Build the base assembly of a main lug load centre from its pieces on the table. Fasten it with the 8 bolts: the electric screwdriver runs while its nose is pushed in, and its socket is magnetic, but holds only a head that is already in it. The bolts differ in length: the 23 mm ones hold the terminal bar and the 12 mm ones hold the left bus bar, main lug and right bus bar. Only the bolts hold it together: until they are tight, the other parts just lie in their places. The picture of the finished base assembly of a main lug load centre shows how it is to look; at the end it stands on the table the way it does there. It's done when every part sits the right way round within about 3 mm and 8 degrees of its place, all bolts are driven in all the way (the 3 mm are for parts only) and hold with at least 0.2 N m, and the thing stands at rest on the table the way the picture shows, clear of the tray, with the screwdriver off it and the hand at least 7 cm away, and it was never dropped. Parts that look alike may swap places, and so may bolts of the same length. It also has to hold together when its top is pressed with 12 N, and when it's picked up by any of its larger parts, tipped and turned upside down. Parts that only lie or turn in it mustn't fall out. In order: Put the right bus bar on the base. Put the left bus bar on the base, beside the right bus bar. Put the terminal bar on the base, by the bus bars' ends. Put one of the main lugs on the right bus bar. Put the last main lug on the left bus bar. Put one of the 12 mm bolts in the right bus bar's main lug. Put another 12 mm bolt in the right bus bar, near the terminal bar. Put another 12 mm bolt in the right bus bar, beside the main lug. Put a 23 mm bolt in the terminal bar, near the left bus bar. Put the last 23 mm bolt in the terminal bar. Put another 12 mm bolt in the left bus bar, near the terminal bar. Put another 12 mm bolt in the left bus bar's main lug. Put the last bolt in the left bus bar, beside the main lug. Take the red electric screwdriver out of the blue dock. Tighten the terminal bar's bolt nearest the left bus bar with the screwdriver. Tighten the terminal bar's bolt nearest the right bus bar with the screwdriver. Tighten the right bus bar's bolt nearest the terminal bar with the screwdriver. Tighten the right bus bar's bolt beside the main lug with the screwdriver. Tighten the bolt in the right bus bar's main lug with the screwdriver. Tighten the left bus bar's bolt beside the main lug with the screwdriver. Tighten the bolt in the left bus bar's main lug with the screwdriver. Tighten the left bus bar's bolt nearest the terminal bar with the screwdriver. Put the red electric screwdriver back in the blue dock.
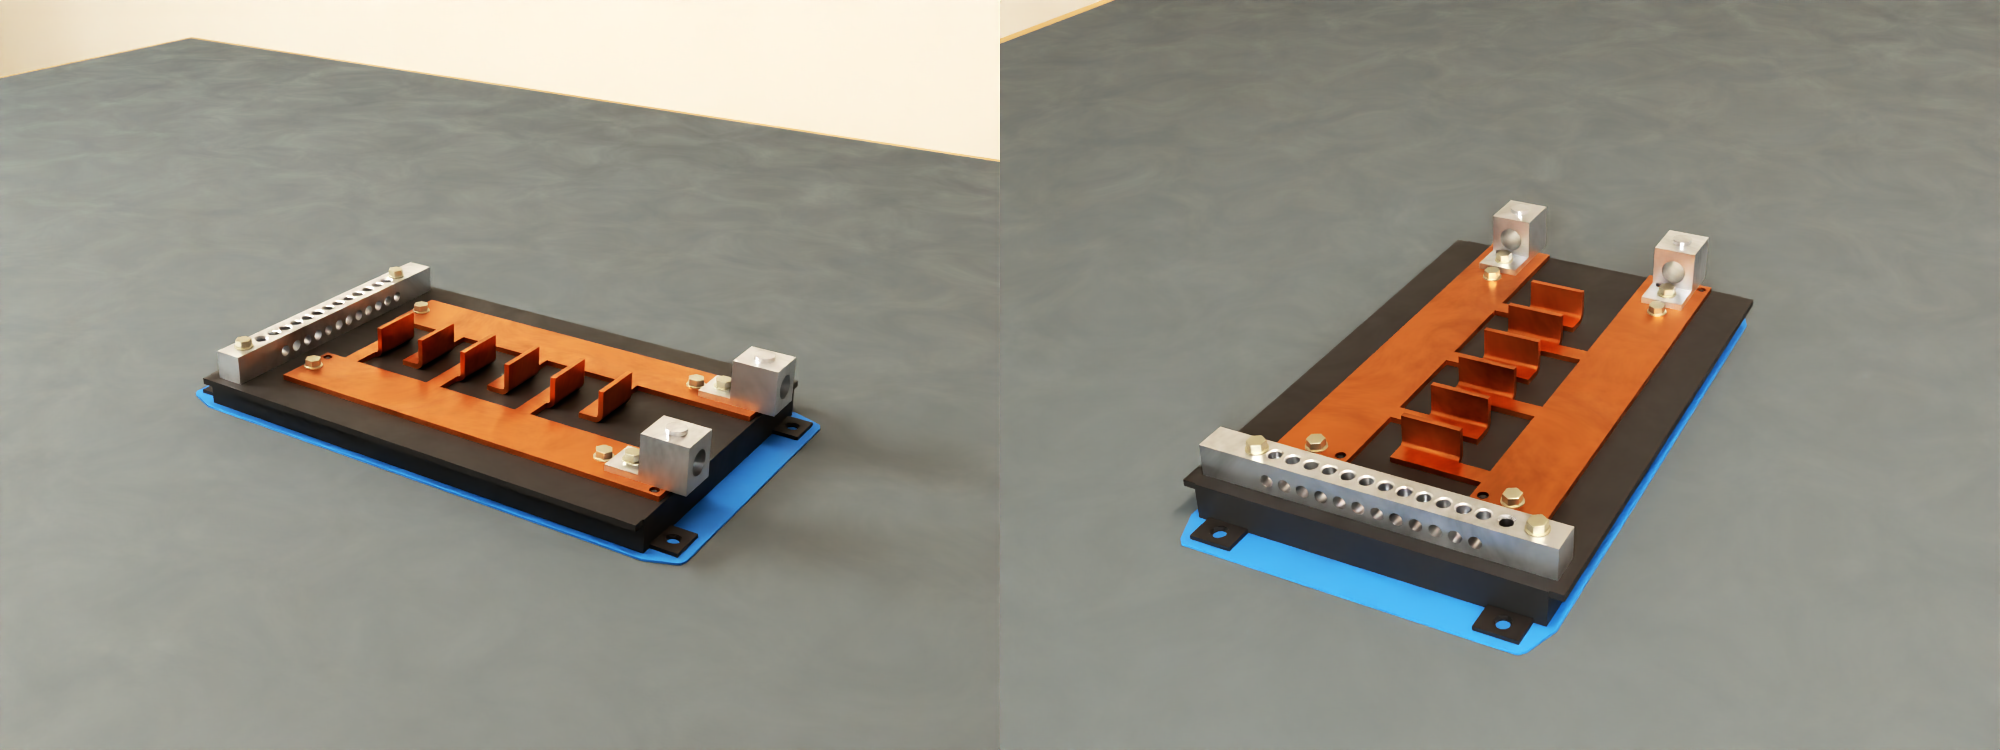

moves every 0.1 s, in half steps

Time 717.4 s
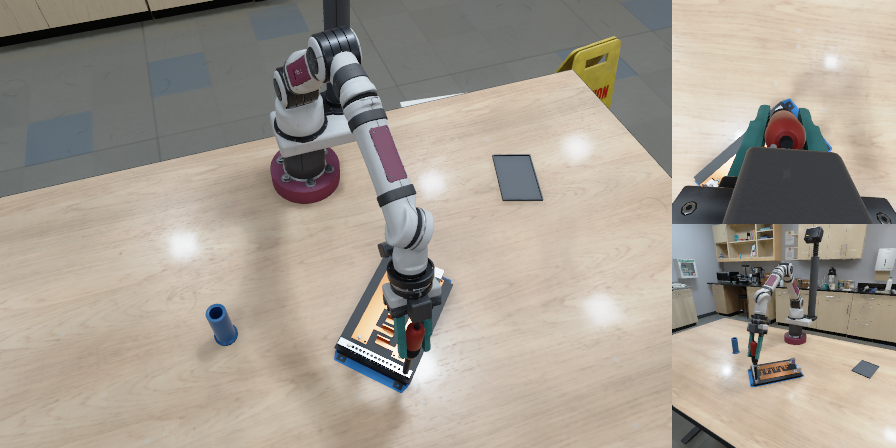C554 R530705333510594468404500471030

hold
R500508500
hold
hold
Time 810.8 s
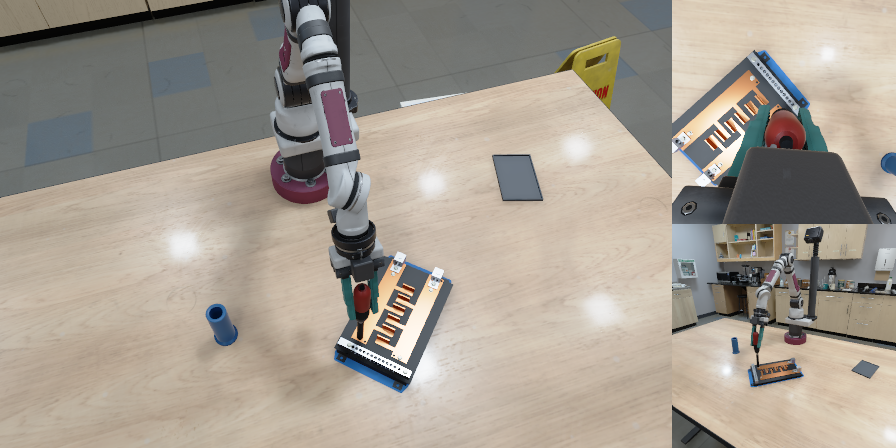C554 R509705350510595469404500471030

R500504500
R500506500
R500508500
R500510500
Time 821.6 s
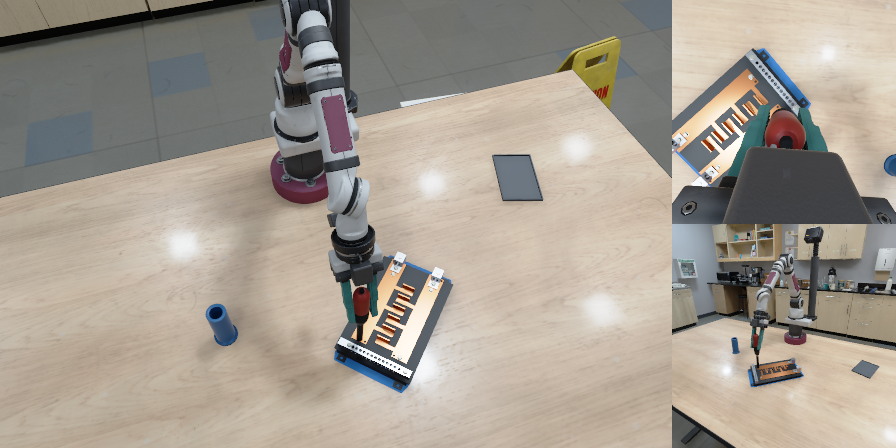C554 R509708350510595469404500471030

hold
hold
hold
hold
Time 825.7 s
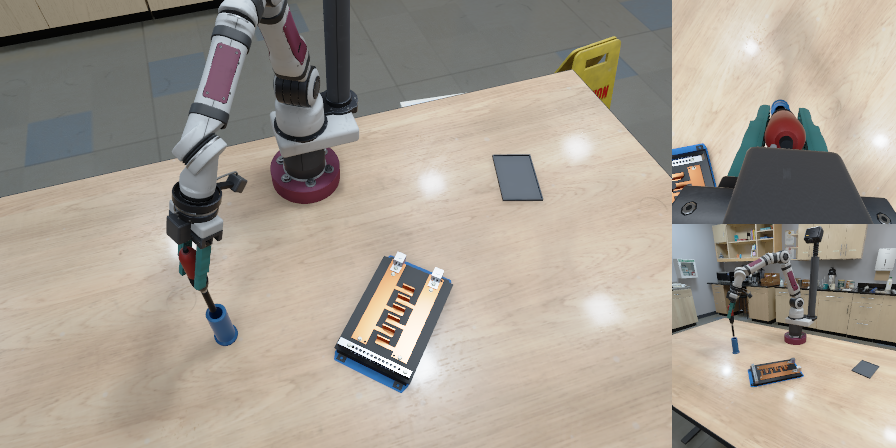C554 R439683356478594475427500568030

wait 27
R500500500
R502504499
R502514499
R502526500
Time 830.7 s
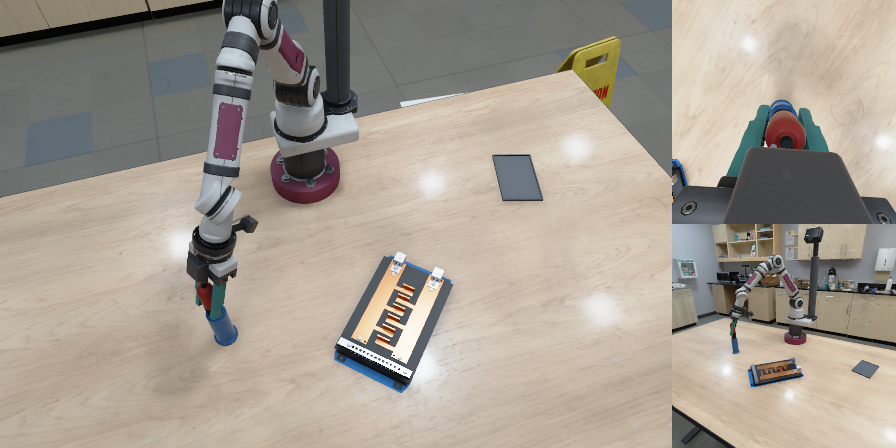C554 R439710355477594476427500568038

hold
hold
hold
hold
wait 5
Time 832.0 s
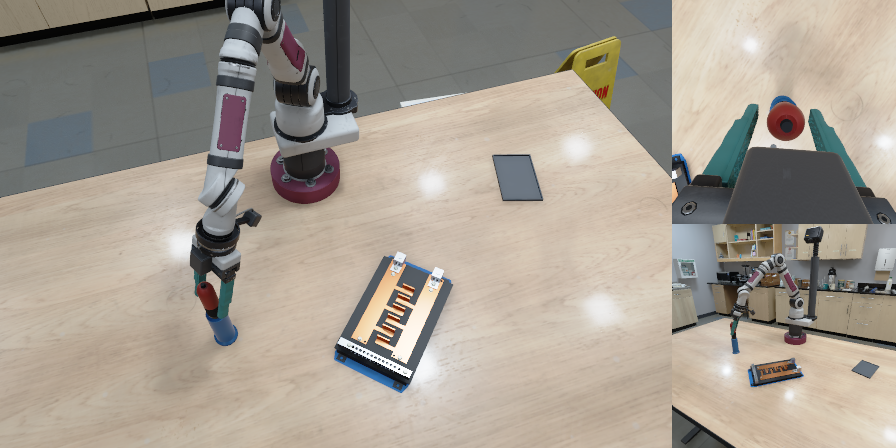C554 R441707358478594475427501568055

R530462530
R534456537
R532454535
R528458530
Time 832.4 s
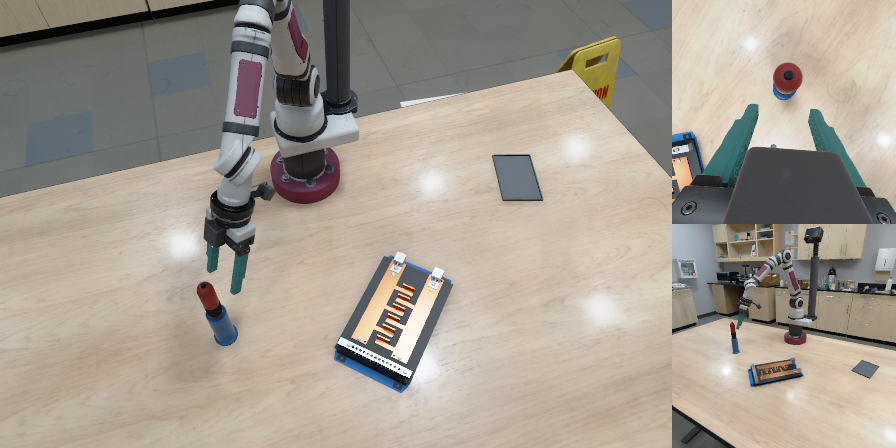C554 R448698365477594475427501568055

R519468521502500499500
R513480514
R506490508
R503496503
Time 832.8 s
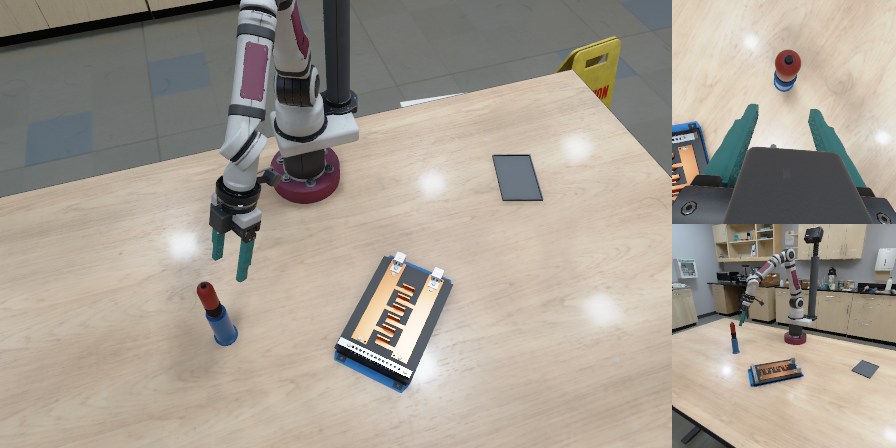C554 R450694368478594475427500568055

hold
R500500500
hold
hold
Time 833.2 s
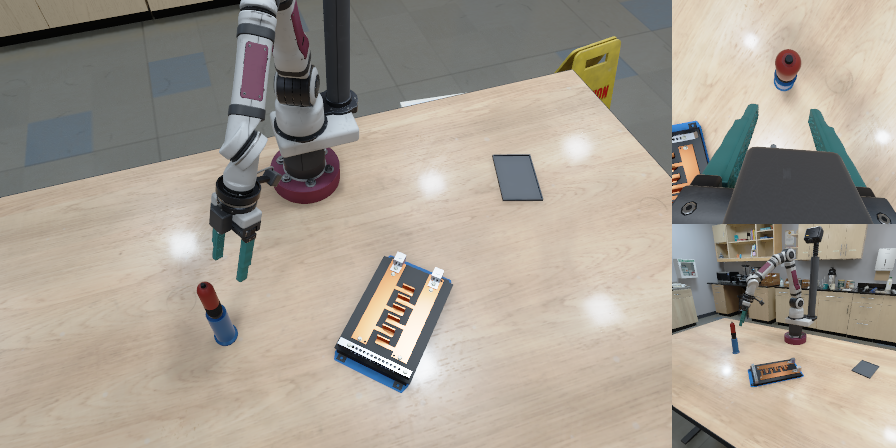C554 R450694368478594476427500568055

hold
hold
hold
hold
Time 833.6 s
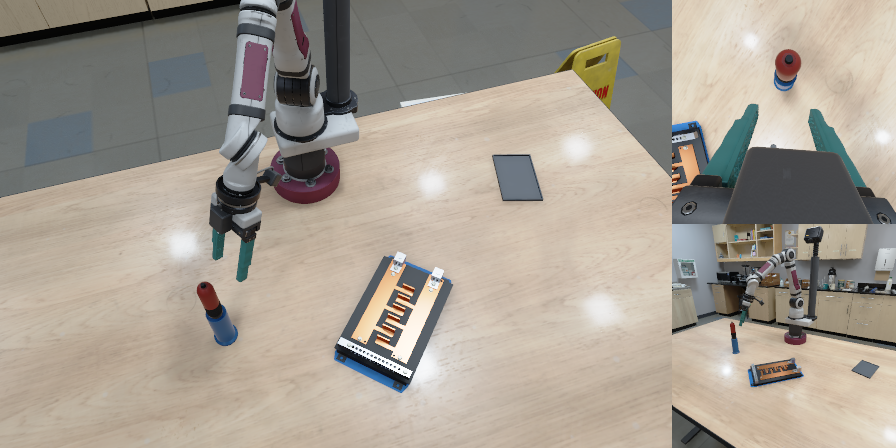C554 R450694368478594476427500568055

done
